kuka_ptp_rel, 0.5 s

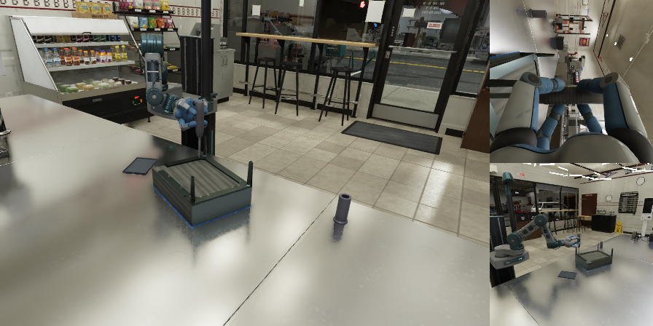R joints -24 -23 48 121 -69 -66 -23, 450 581 1007, 34 94 2, 64 -25 72, 40, tips 0 -30 155, 29 0 155, 0 29 155, -29 0 155. Torso joints 573. Base. Camera 1318 1384 1358, -76 -51 -41, -58 82 5

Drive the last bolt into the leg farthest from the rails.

PTP_REL {A1 1.17, A2 -1.08, A3 1.06, A4 -0.86, A5 -0.61, A6 -0.01, A7 -0.65}
GRIP(25.2)
